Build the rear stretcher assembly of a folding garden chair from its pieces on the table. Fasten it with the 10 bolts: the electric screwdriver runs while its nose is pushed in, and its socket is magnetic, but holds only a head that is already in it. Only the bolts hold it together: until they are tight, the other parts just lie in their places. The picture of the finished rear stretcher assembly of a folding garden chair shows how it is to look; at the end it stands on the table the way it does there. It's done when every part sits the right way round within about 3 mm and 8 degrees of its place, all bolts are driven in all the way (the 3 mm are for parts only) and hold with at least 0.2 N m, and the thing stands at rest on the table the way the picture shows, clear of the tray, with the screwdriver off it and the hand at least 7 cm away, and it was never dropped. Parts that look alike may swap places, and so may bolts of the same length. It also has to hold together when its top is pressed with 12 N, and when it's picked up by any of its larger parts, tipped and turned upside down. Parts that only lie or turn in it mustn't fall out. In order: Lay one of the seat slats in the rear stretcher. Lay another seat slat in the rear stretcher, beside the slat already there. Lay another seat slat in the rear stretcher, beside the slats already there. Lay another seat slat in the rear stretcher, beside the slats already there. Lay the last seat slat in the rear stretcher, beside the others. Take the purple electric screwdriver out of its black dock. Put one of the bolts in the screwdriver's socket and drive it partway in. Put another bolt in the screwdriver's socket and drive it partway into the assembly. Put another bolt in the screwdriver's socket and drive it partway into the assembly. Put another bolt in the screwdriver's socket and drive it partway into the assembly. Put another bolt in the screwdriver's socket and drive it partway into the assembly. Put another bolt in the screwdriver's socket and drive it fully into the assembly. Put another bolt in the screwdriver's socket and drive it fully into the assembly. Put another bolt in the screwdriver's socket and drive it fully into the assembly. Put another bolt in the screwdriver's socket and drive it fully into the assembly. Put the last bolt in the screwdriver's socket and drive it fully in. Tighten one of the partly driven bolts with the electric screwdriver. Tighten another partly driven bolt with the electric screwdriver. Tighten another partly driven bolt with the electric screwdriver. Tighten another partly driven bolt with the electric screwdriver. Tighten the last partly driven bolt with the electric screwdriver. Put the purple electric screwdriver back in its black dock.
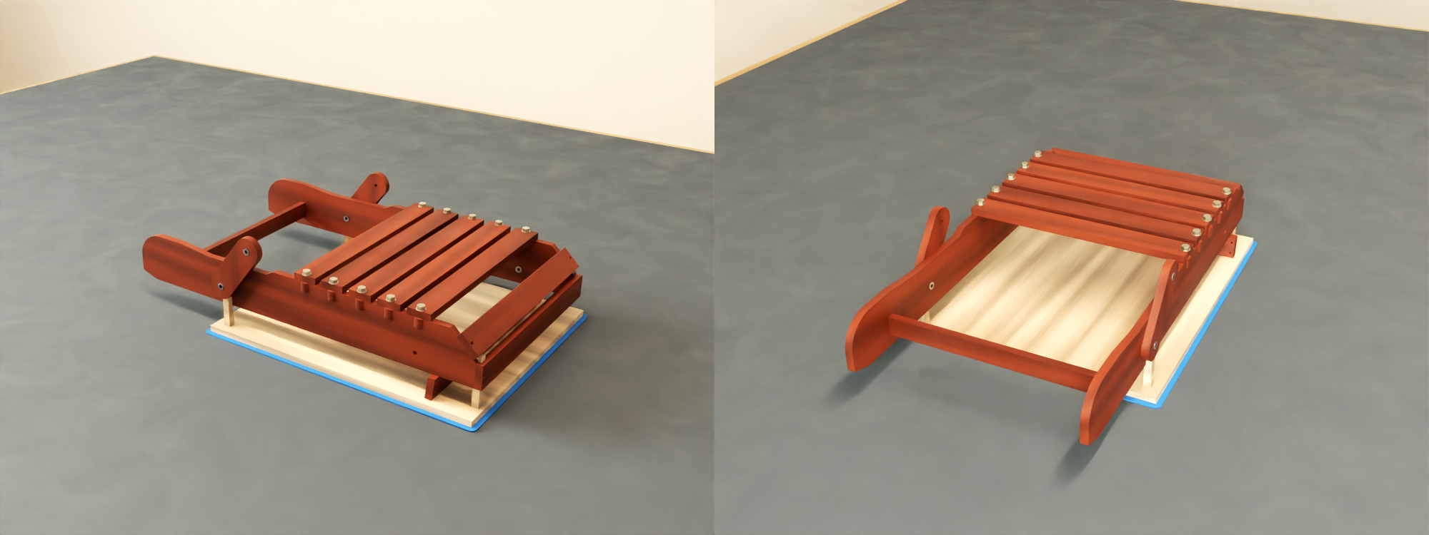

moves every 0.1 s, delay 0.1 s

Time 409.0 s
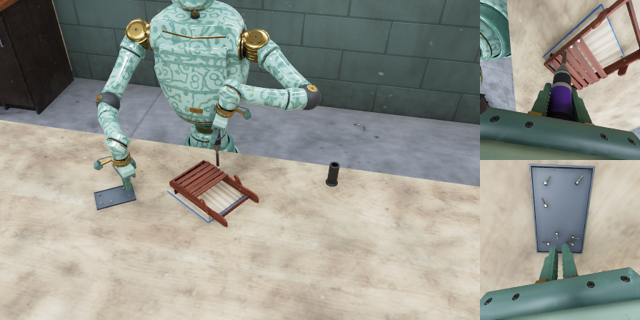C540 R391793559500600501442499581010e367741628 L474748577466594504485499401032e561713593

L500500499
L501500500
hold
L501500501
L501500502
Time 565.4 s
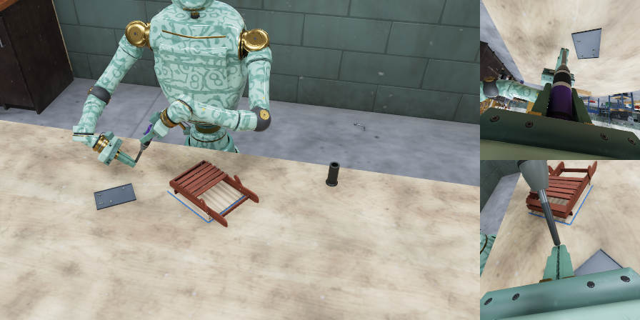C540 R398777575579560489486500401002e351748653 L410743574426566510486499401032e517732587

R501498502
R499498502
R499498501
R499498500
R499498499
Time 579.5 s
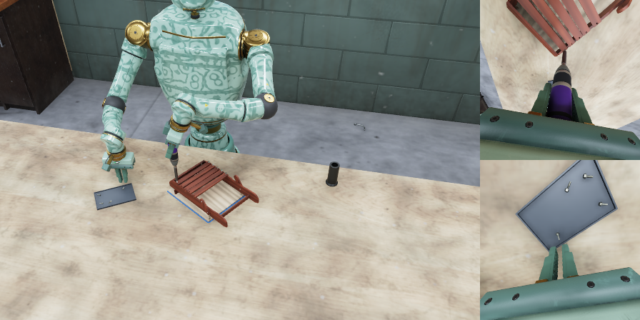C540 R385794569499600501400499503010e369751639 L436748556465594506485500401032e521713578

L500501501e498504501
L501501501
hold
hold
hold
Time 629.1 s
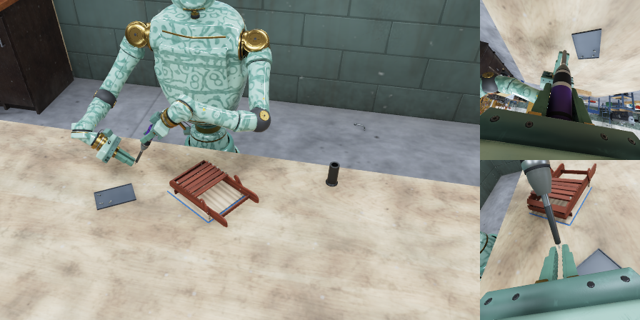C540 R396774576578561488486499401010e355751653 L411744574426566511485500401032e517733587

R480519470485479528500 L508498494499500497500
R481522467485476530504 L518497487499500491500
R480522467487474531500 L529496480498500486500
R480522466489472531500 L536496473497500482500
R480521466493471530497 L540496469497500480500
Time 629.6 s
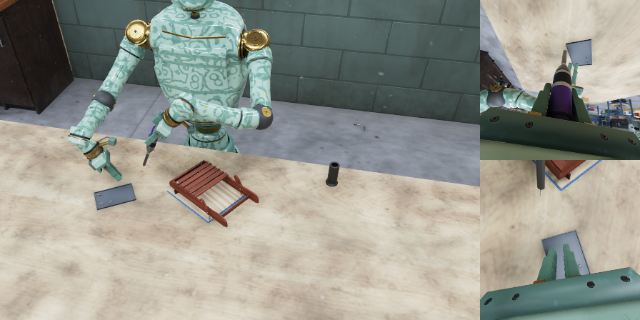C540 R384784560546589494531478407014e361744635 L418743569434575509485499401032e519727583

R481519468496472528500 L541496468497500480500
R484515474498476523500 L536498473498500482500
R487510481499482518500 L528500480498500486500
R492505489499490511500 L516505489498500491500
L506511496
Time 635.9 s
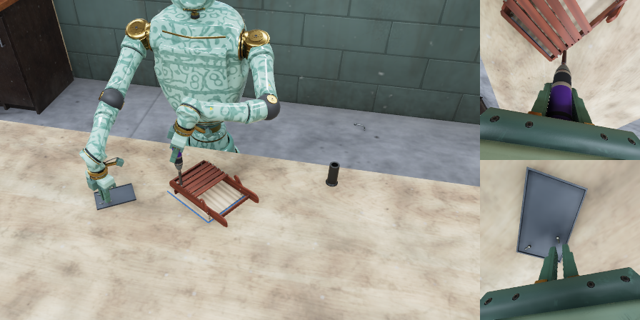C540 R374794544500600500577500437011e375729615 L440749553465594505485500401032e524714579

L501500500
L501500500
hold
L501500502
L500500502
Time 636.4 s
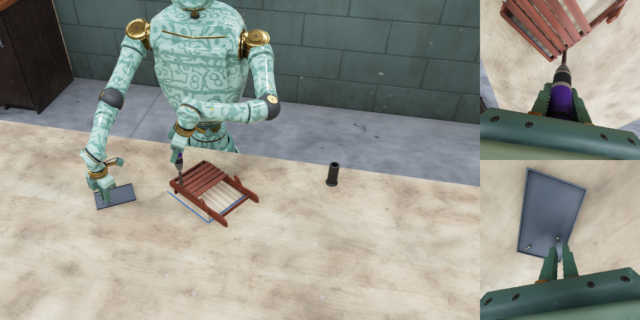C540 R374794544500600500577500437011e375729615 L440750552465594505485499401032e524714579

L498500502
L498500500
L499499499
L500499500
L501500501
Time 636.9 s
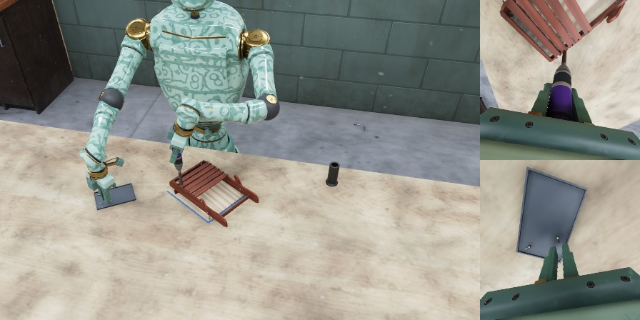C540 R374794544500600500577500437011e375729615 L440750552466594505485500401032e523714579

hold
hold
hold
hold
hold
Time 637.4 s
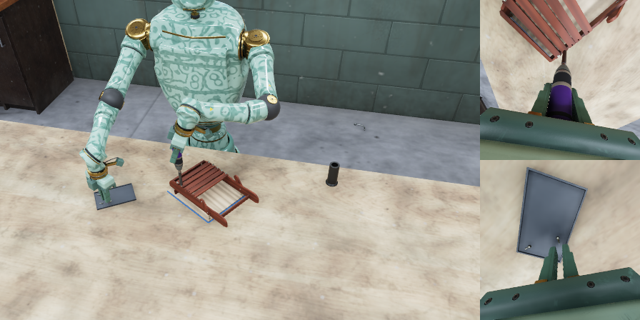C540 R374794544500600500577500437011e375729615 L440750553465594505485500401032e524714579

hold
hold
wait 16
L500501500
L500502500
L500504501
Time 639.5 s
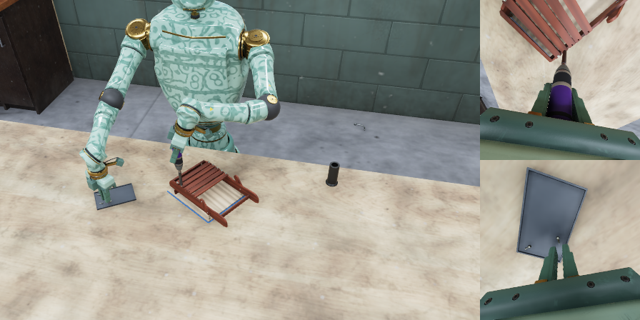C540 R374794544500600500577500437011e375729615 L440750552465594505485500401032e524714579

L500505501
hold
hold
hold
hold
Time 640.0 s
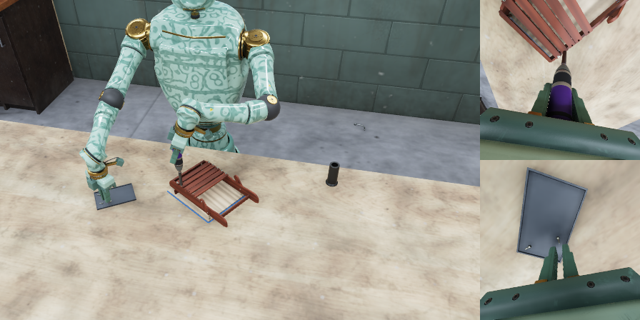C540 R374794544500600500577500437011e375729615 L440751553465594505485499401032e524715579

L500504501
hold
hold
L501503500
hold
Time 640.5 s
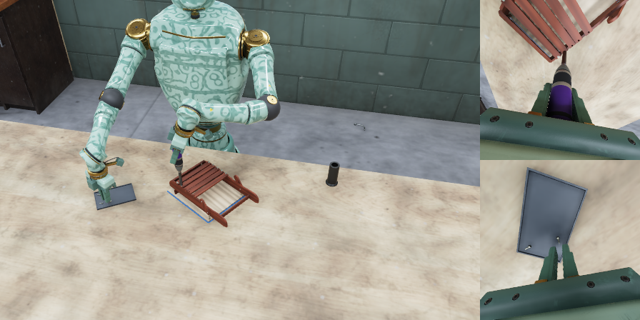C540 R374794544500600500577500437011e375729615 L440751553465594504485499401032e524715579

hold
L500503501
hold
L500504501
hold
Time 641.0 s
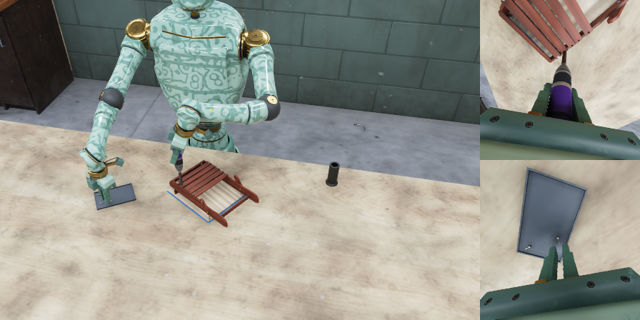C540 R374794544500600500577500437011e375729615 L440751553465594505485499401032e524715579

hold
hold
hold
hold
L500504500
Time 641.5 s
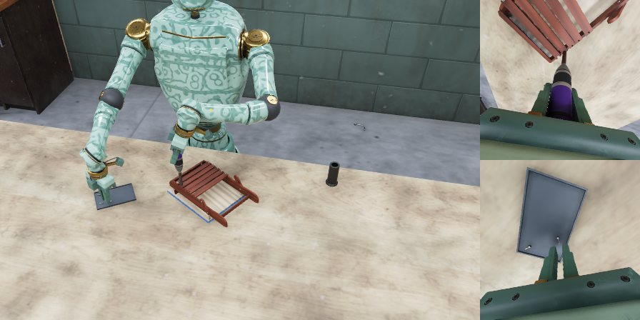C540 R374794544500600500577500437011e375729615 L440751553465594504485499401032e524715579

hold
hold
L501503501
hold
hold
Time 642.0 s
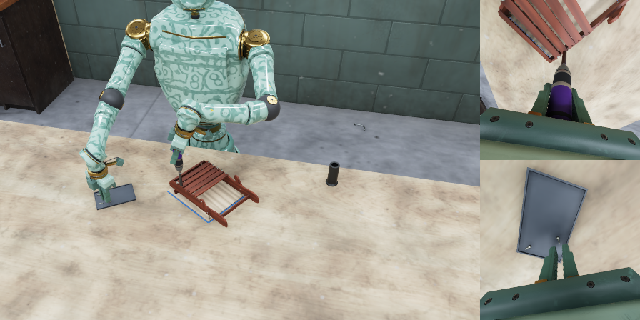C540 R374794544500600500577500437011e375729615 L440751553465594505485499401032e524715579

hold
hold
hold
hold
L500504501
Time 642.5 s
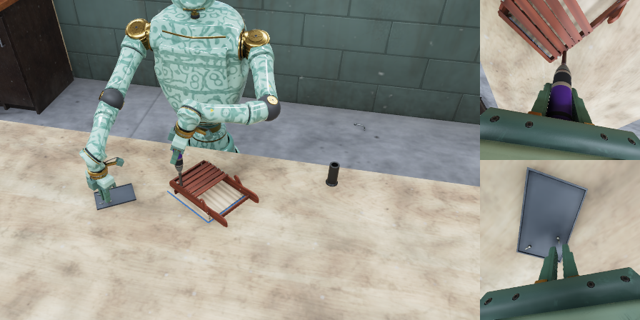C540 R374794544500600500577500437011e375729615 L440752553465594505485499401032e524715579

hold
hold
hold
hold
hold
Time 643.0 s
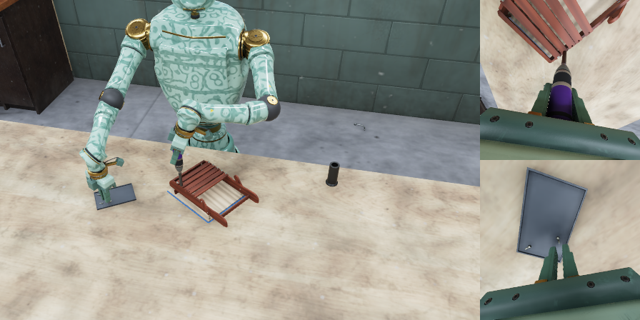C540 R374794544500600500577500437011e375729615 L440752553465594504485499401032e524715579

hold
hold
hold
hold
hold
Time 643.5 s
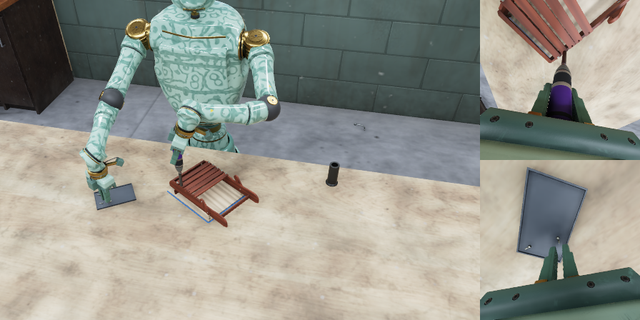C540 R374794544500600500577500437011e375729615 L440752553465594504485499401032e524715579

hold
hold
hold
hold
hold
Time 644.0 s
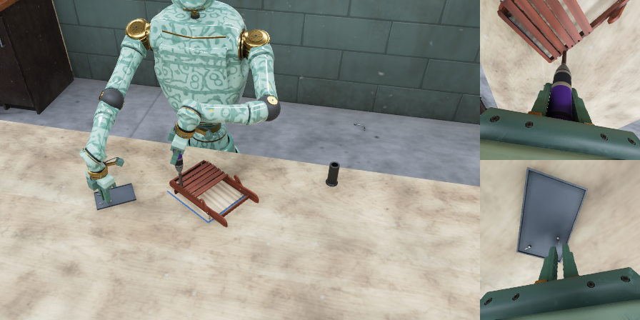C540 R374794544500600500577500437011e375729615 L440752553465594504485499401032e524715579

L500500501
L500498501
hold
hold
hold
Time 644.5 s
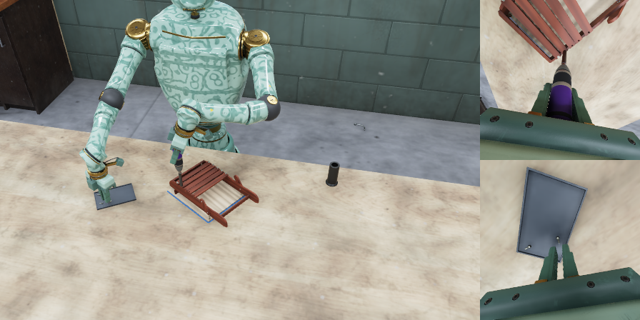C540 R374794544500600500577500437011e375729615 L440751553465594505485499401032e524715579

hold
hold
hold
L500500501501498500500
L500500501501496500500
L500498501501496500500
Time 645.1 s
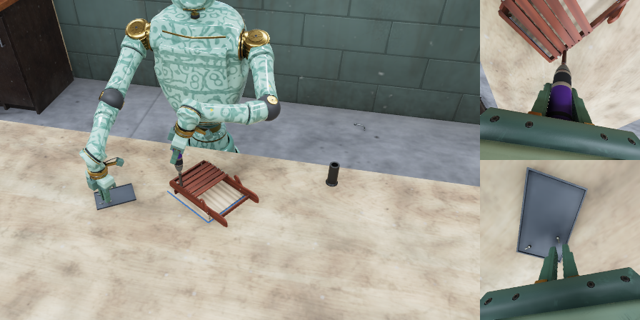C540 R374794544500600500577500437011e375729615 L440751553465594504486499401032e524715579

L500495501
L500493501501501499500
L500493502500504499500
L500497501500504500500
hold
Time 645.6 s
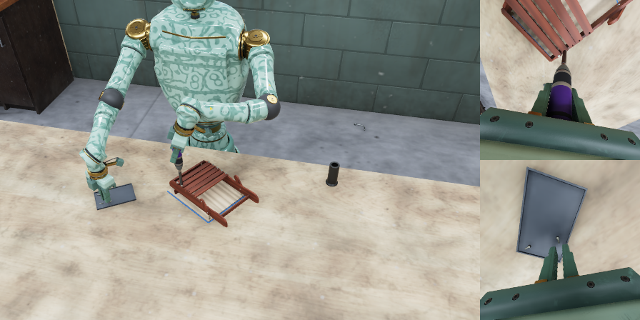C540 R374794544500600500577500437011e375729615 L440750553466594505487500401032e524714579

R500500500 L501499500
hold
hold
hold
hold
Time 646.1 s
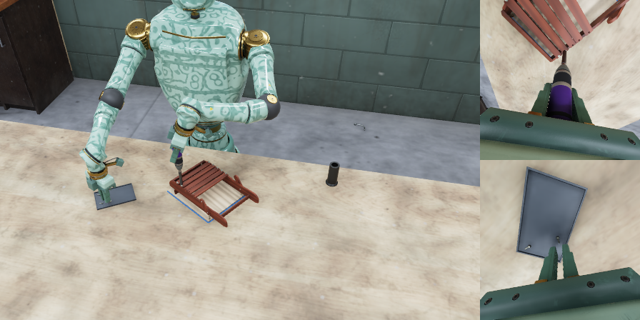C540 R374794544500600500577500437011e375729615 L440750553466594505486500401032e524714579

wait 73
R501500502
R505503507
R508507511
R507508511
R505508508
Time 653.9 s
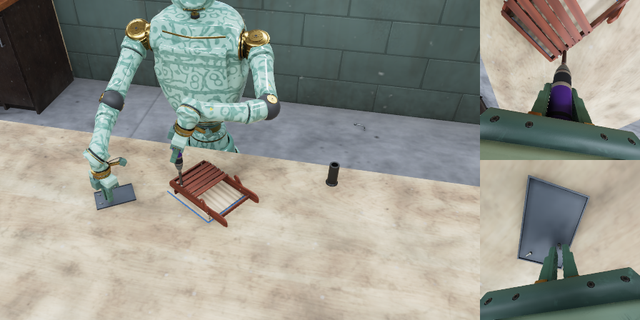C540 R376795547500600500577500437011e374733618 L440750553466594505486500401032e524714579

R503507504
R501505501
R501504501
R500502501
hold
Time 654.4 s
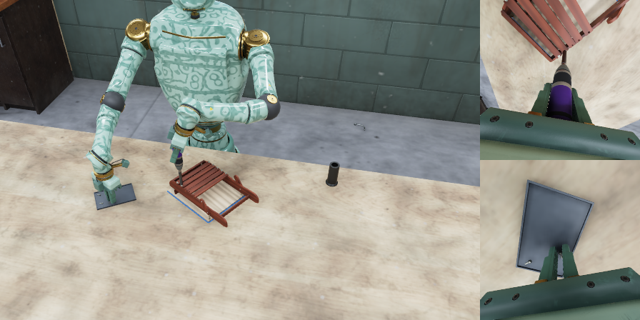C540 R377799549500600500577500437011e374736620 L440750553466594505486500401032e524714579

hold
hold
R500499500500500501497
hold
hold
R500500501500500500497
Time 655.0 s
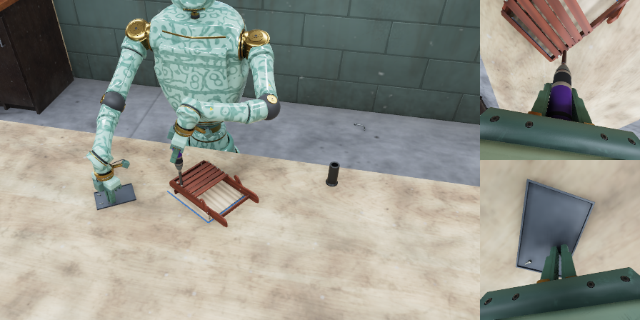C540 R377799549500600500577500437007e374735620 L440750553466594505486500401032e524714579

hold
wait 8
R501499502
R501499504
R501500505
R501499506 L500498501
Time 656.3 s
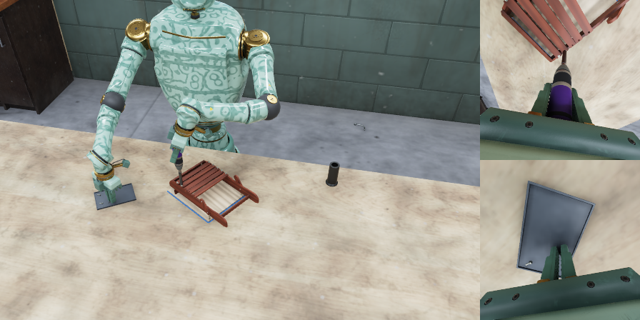C540 R377799549500600500577500437006e374736620 L440750553466594505486500401032e524714579

R501499505
hold
R501500501500500500505
hold
hold
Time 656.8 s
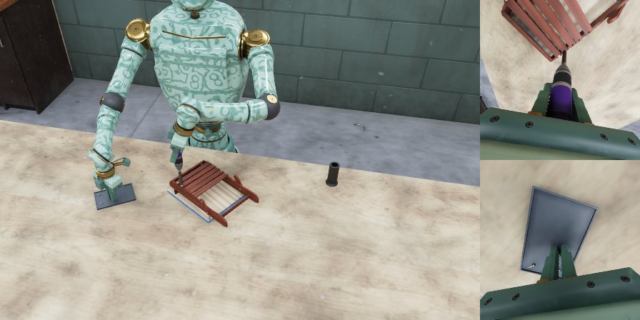C540 R377799551500600500577500437012e373738622 L440750553466594505486500401032e524714579

hold
R499496500500501500500
R498490500500502500500
R496487497499507500500
R492489493500515500500
R490491491500518499500
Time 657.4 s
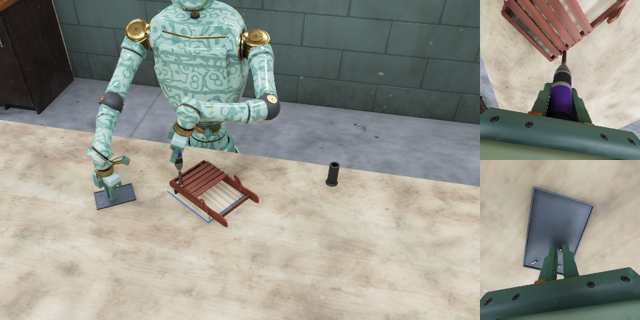C540 R377796550499600499574500433011e372737622 L440750553466594505486500401032e524714579

R491494492500515500500
R494496495500510500500
hold
R500499500
hold
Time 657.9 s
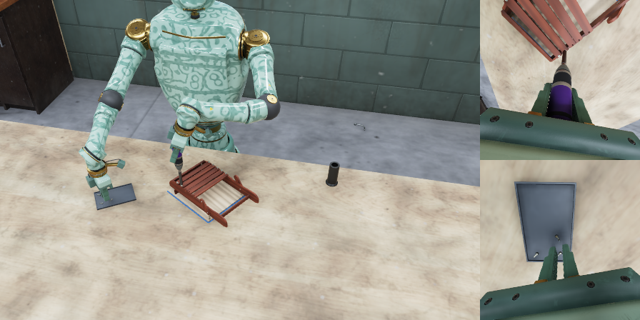C540 R373794547500600500557500418011e373733618 L440750553466594505486500401032e524714579

hold
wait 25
R501501501500495501500
R503504501500489501503
R504506502500485500500
R503506502500485500496
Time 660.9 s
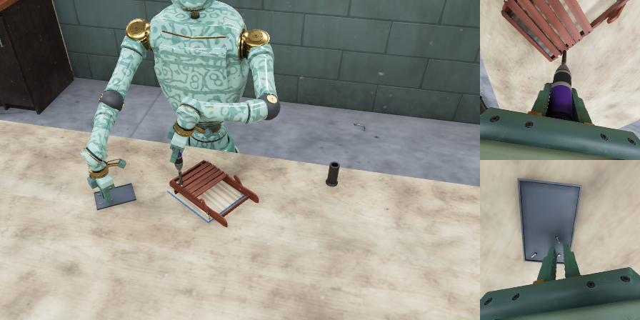C540 R374795547500600500566500425014e374733618 L440750553466594505486500401032e524714579

R502506502500488500500
R502507502500492500500
R502506501500495500500
R501505501
R500504501
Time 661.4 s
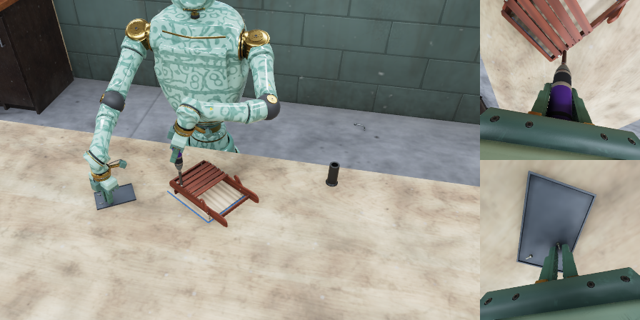C540 R375799547500600500578500437010e375734618 L440750553466594505486500401032e524714579

R500503501
hold
hold
R500501501499500500497
hold
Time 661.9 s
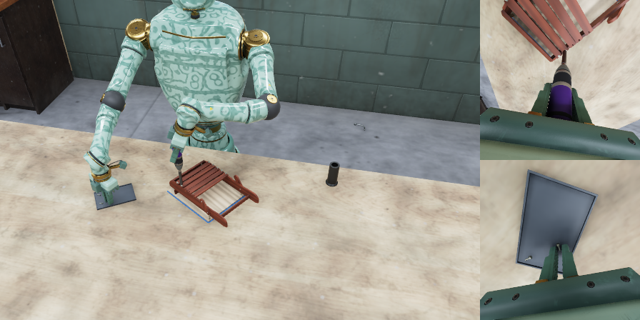C540 R375800548500600500578500437010e375734618 L440750553466594505486500401032e524714579

hold
hold
R500501501501501500495
hold
R500501501500500500500
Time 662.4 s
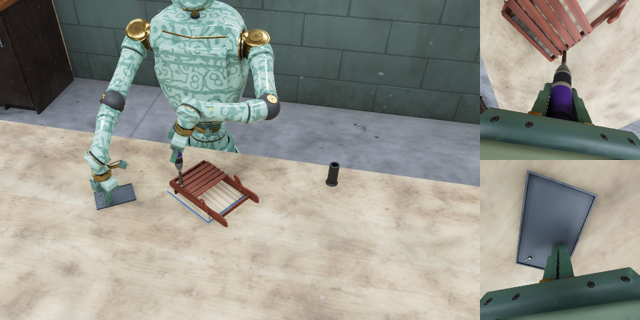C540 R375800548500600500577500437002e375734619 L440750553466594505486500401032e524714579

hold
hold
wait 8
R500495501 L500494501
R501483501500501499500 L499484502500501501500
R506476507500506494500 L492480507500501505500
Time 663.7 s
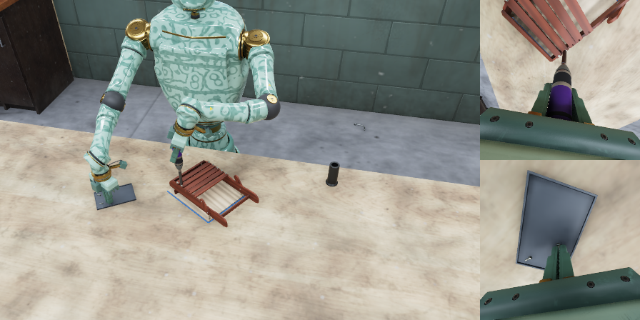C540 R375799548500600500577500437002e374734619 L440749553466594505486500401032e524713579

R513479518499516485500 L478486517501500511500
R517485527501525477500e478522530 L466494526502500516500e494524507
R519488530504529472500 L459498530503500519500
R521489530506529470500 L459499530503500520500
R523490531509528470500 L461499530503500519500
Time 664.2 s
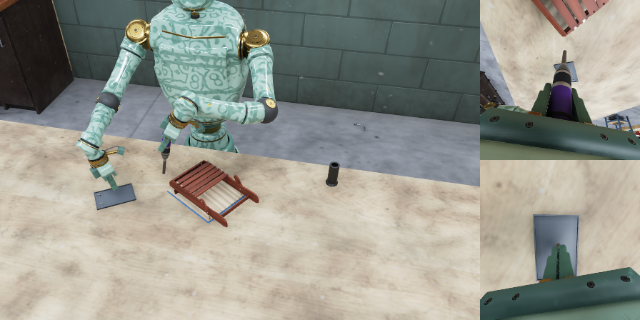C540 R382789557529596495549481415002e365743631 L427743562446584508485500401032e521720581

R523489531512527470500 L467498527502500516500
R521489530515525469500 L476498520501500513500
R519488527515520471500 L485498512501500508500
R516488521513515477500 L493499505501500504500
R511488514509509485500
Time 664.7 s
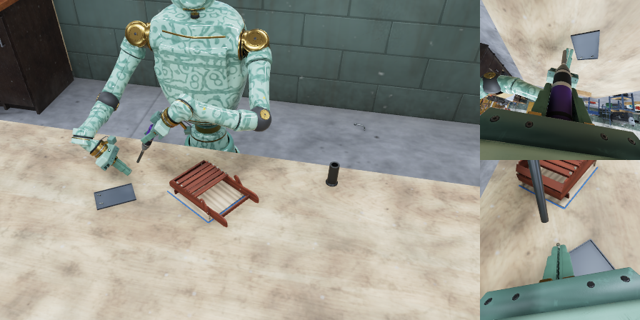C540 R394783573571570489495490401002e360753650 L411743574426567511485499401032e517732587

R508488507504504493500
R506490502501501497500 L501499501
R503495501501500499500
hold
hold
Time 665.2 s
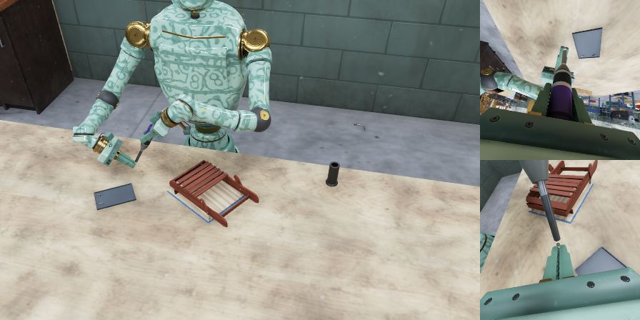C540 R398778576579560488485500401002e358754654 L411743574425566511485499401032e517733587

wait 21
R500498501
R501497500
R502497500
R502496500
R502496500
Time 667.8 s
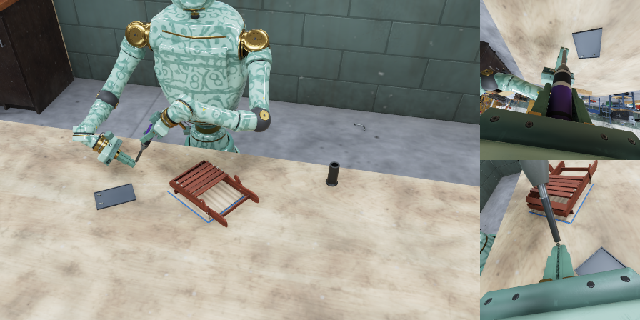C540 R398778576579560489485500401002e358753654 L411743574425566511485499401032e517733587

R502497499
R502497499
hold
R502499501
R502499502
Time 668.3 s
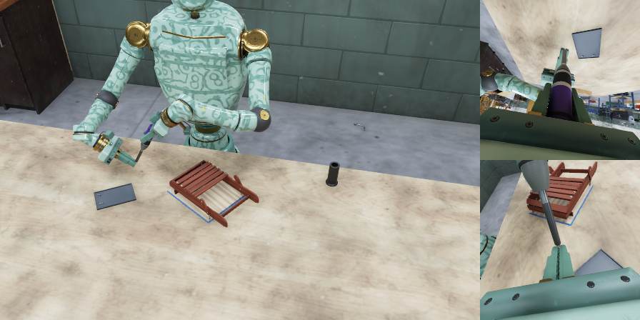C540 R398776576579560489485500401002e358753653 L411743574425566511485499401032e517733587

hold
R500498502e503502501
R499498502
R499498500
hold
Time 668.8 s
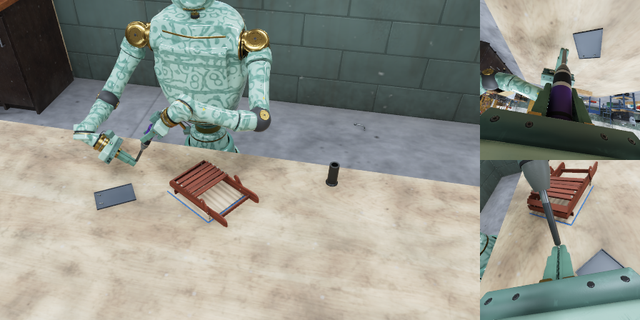C540 R398776576579560488485500401002e358754654 L411743574426566512485500401032e517733587

R501498499
R502498499
R503497499
R503495500
R504493500
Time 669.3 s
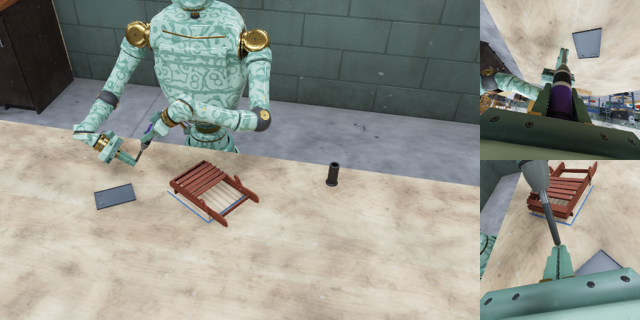C540 R399776576579561489485500401002e358753653 L411743574425566511485499401032e517733587

R505492500
R505493500
hold
hold
hold
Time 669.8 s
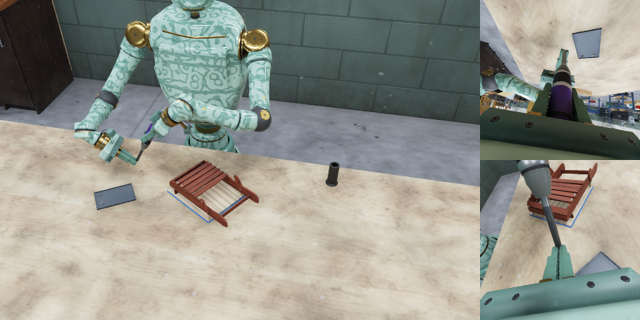C540 R400774576578561489485500401002e358753653 L411743574426566511485500401032e517732587

R501499501
R500501501
R499501501
R499501501
R499501501
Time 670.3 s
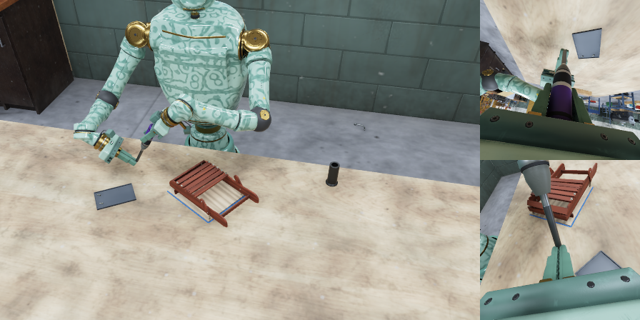C540 R399775576579561489485500401002e358753653 L411743574426566511485500401032e517733587

hold
hold
hold
hold
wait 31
R501499500500500500515
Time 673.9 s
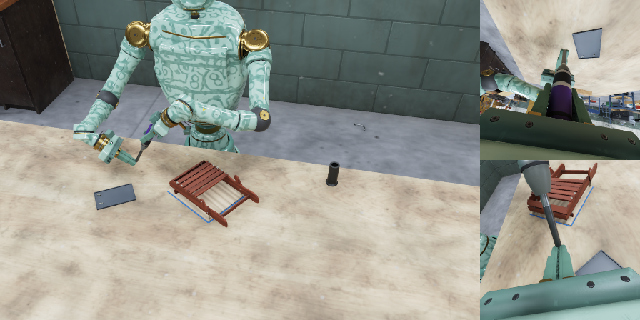C540 R399775576579560489485500401002e358753653 L411743574425566511485500401032e517733587

R501499500500500500508
hold
R500500501
R496497501
R489492502
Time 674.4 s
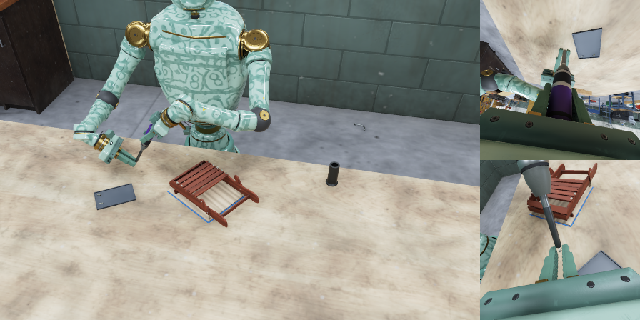C540 R399775576579560489485500401010e358753653 L411743574425566511485499401032e517733587

R480494499501501505500
R472504491503502514500
R466515484505502521500e494485480 L505499497500500498500
R462522481507503526500 L514498490499500495500
R461525480507504529504 L523498483499500491500
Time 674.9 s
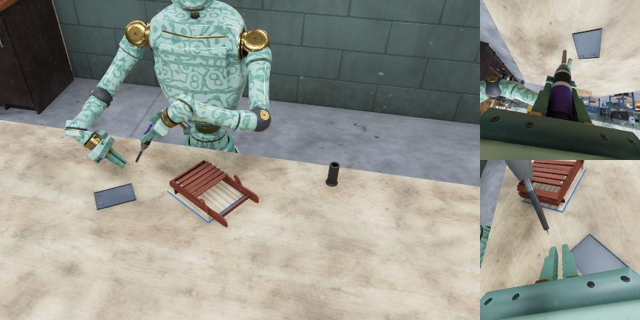C540 R387777572567574490483502401010e353748649 L411743574426567511485500401032e517732587

R461524479506504531500 L530497477498500487500
R462523479506505531500 L535496472498500485500
R464521479505505529497 L538496471498500484500
R469517482503504525500 L538495471497500484500
R478511487502502519500 L537495472497500484500
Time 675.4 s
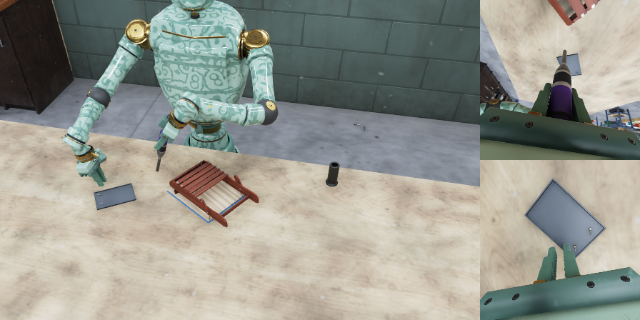C540 R366790561519598498474503403011e357739634 L428742561444582509485500401032e523720581

R487506493501501513500 L533496475498500485500
R494503497 L525500480498500489500
L516505487498500493500
L508509495
L502509500
